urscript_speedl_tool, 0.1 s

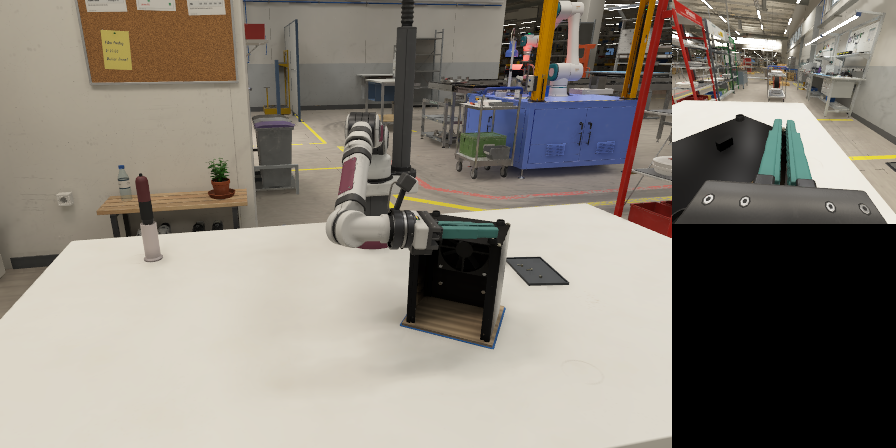R 259 278 733, 99 6 10, 9 4 -99, 6. Camera 497, 0 34 94, 100 1 0

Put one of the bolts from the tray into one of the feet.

speedl(in_tool([0.000, 0.006, -0.004, 0.00, 0.00, 0.00]), a=5)
rq_move(255)
